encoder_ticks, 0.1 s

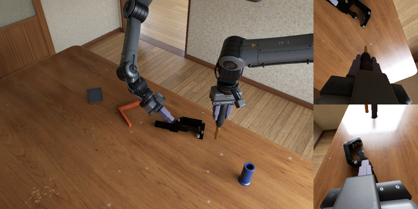R joints 26 29 -67 62 -48 17 -3, 344 -57 824, -13 80 -59, 99 16 0, 0. L joints 69 40 -102 114 -72 -25 27, 342 169 984, 0 0 -100, -70 71 0, 32. Torso joints 779. Base. Camera 1037 435 1664, -58 -48 -66, -63 77 0
2345,2373,1290,2756,1499,2244,2019,0,2831,2500,885,3345,1223,1761,2353,32,779,0,0,2048

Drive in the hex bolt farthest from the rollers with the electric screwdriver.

2344,2373,1291,2759,1501,2240,2021,0,2842,2396,850,3321,1228,1756,2438,0,779,0,0,2048
